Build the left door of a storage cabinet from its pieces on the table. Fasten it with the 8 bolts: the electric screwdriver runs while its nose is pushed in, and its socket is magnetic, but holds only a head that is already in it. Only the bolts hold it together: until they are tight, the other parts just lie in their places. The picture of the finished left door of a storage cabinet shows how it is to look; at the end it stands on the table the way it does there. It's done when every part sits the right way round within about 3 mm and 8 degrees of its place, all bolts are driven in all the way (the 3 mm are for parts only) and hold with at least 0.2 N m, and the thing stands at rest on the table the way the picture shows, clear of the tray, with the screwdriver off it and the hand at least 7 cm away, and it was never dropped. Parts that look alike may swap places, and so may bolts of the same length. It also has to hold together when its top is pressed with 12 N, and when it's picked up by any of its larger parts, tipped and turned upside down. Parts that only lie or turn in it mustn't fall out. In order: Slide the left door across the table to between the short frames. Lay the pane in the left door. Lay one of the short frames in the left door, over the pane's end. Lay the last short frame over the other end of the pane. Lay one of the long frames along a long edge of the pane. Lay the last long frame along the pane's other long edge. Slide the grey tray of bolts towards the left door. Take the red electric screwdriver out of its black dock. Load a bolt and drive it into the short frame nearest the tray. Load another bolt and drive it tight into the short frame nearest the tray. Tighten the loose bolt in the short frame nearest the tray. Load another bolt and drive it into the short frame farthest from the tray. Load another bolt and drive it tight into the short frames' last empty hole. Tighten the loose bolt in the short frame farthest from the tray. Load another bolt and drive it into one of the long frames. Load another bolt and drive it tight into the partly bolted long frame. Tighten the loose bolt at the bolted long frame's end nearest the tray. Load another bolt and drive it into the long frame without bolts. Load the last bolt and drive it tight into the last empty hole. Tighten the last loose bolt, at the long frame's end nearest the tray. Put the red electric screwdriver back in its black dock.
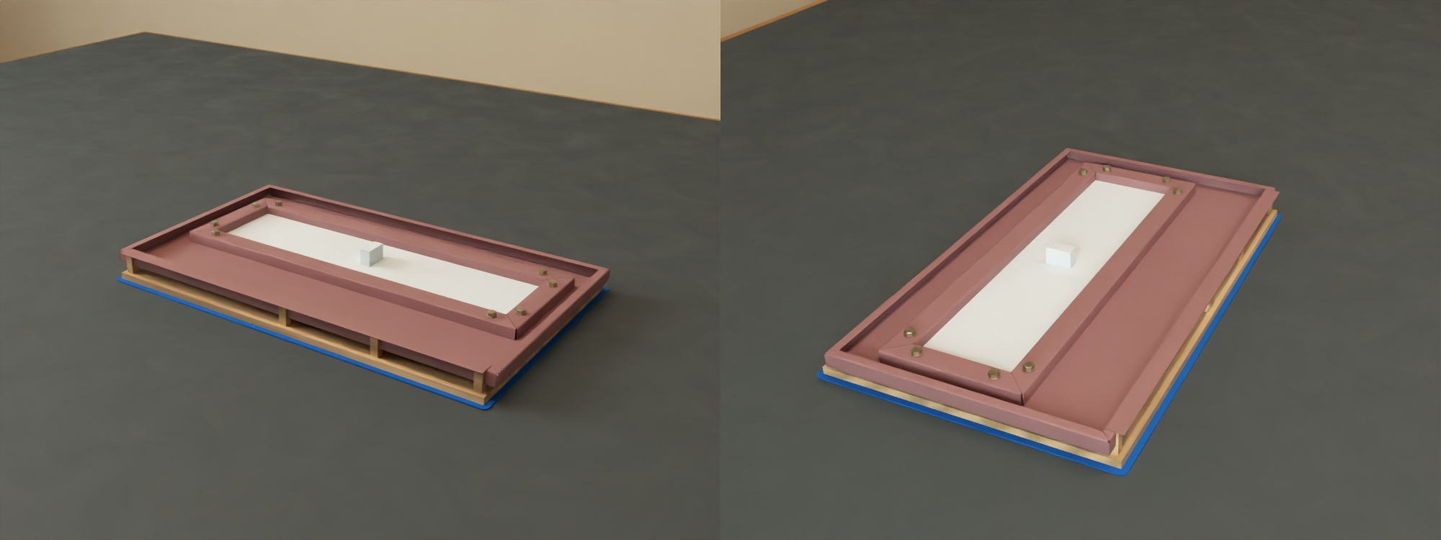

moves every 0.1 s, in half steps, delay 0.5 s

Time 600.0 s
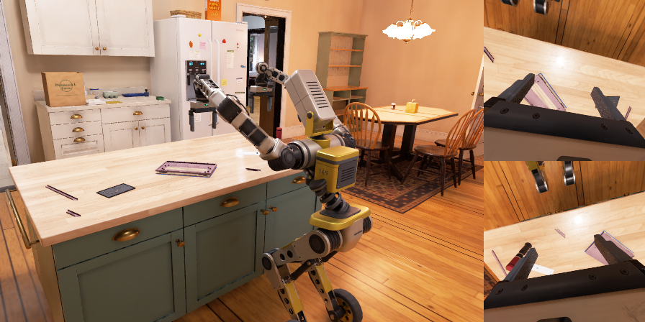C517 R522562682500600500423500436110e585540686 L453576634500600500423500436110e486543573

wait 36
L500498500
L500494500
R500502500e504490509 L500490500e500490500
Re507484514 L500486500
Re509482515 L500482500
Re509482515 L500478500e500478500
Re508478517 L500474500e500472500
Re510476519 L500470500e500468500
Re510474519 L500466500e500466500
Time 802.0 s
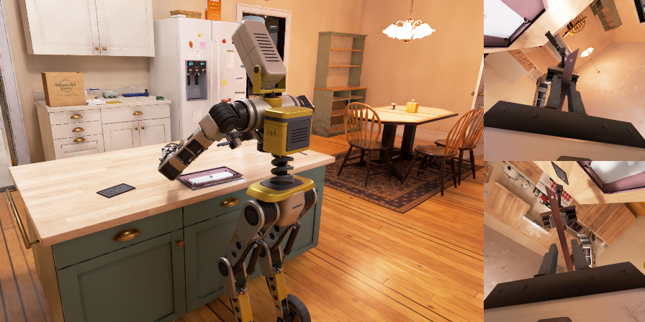C517 R467600673425509435547577456027e576588690 L452606671576501565459424550014e429600566

R574524532535498461500 L485538494448490524500
R576522532535498461500 L483538494448488524500
R580520535537498462500 L482538491448484524500
R582520535535496461500 L484538490450482526500
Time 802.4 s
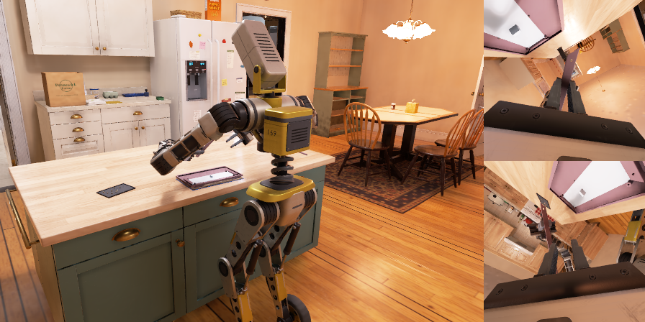C517 R483605680432542441566571474027e589574694 L448612668573525563465434567014e423594563

R583518538535496461500 L484538490452480527500
R583518538535498461500 L482536489454478527500
R581518537535498461500 L480534489455478530500
R577516536532496463500 L478532488457476532500
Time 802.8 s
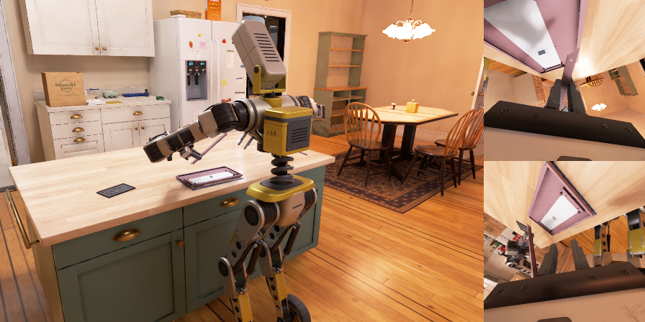C517 R500610687449574456584553493027e597562694 L444620667560561552468459585014e416582566

R570514534529496466500 L478532488459474533500
R555510529523498475500 L480528489463476532500
R534506519515498483500 L482524489470478529500
R518504509507498489500 L486518492477482525500
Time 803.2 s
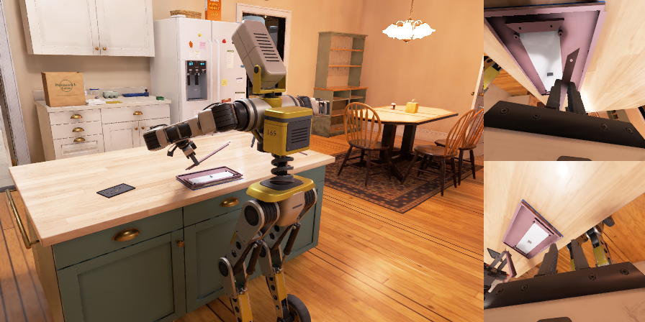C517 R519614695475594479596527505027e602557692 L440629664538587533460483590014e413573574

L491512496485488517500
R502500500 L494504499492494508500
R500500500
hold
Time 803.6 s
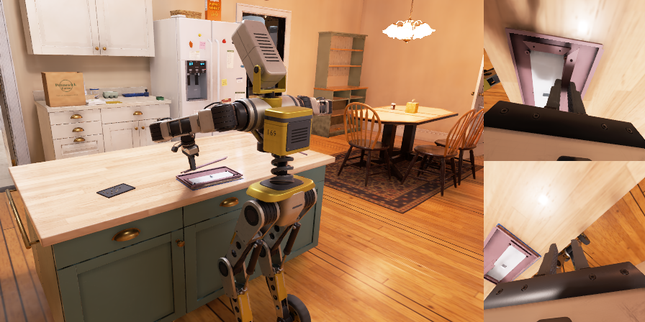C517 R533617703498600499599502510027e605555690 L435636662508599507444499583014e417568588

hold
hold
hold
B500500498
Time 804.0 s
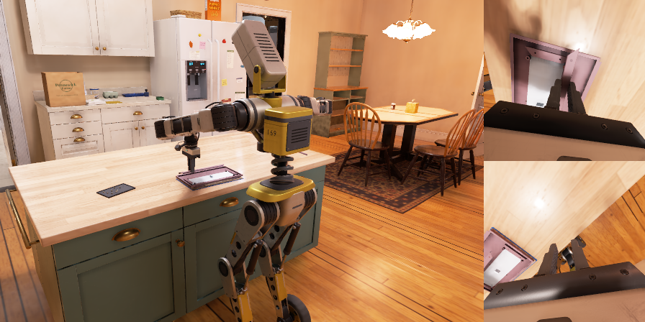C517 R534617703500600500599500511027e605555690 L434637661499600500440500580014e419567592

R506500500500502500500 L503500503500502500500 B500500492
R515500500500504500500 L510500511500504500500 B500500485
R517500498500504500500 L513500514500504500500 B500500486
R506500500 L505500505
R491500502500498500500 L492500492500498500500
R483500502500496500500 L487500486500496500500
R487500501 L494500492
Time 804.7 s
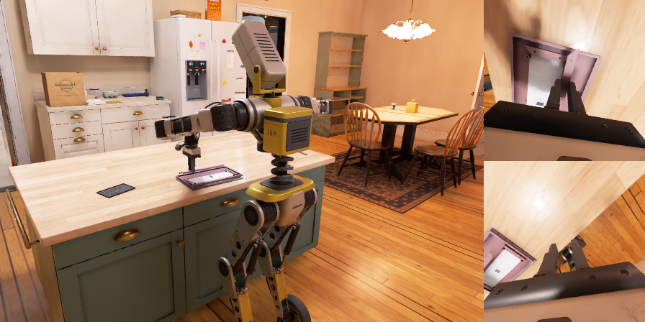C517 R536617703500600500600500509027e606555689 L435637662500600500441500581014e420567594

L499500498
hold
hold
hold
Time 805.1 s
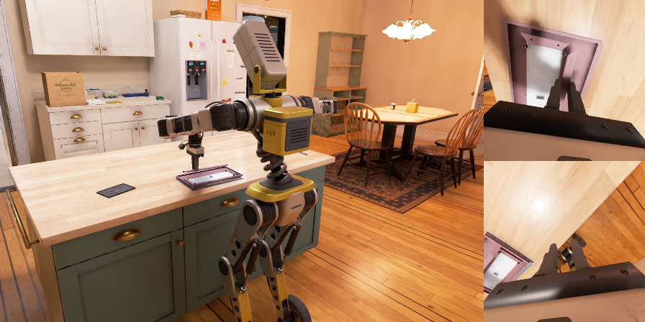C517 R539617703500600500600500506027e609555687 L437637665499600499443500582014e420567597

hold
hold
hold
hold
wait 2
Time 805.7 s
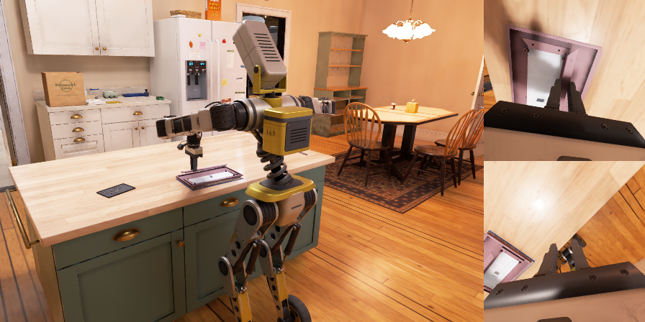C517 R538617703500600500600500507027e609555688 L437637664499600499443500582014e420567596

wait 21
L499500498
L497502495
L496506491500498500500
L496508484
L496508484500498498500
L497506487
L498504493
hold
hold
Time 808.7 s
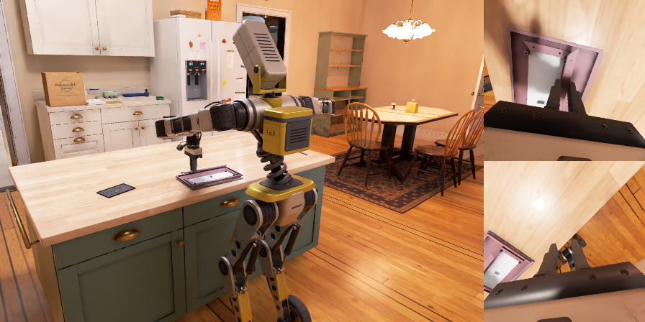C517 R538617703500600500600500507027e609555688 L436638663499600499442500582014e419567595

hold
hold
hold
hold
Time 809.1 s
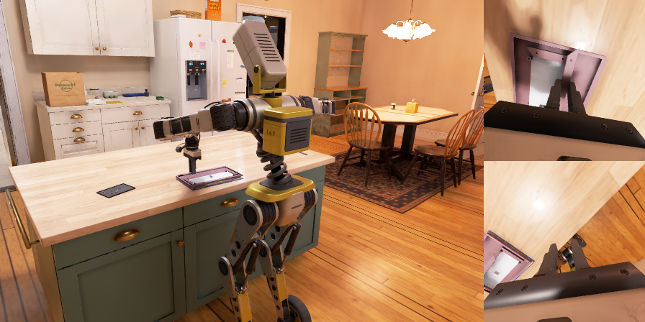C517 R538617703500600500600500507027e609555688 L435640660500600500442500581014e418568593

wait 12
L502502500
L503504503
L509506506
L514510510
L514512512
L512512511
L510510509
L505510503
L502510500
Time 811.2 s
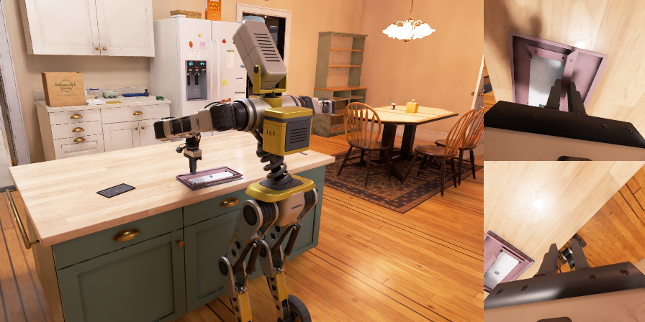C517 R538617703500600500600500507027e609555688 L436640661500600500442500581014e418569593

L500510500
L500508500
L502506499
L502506499
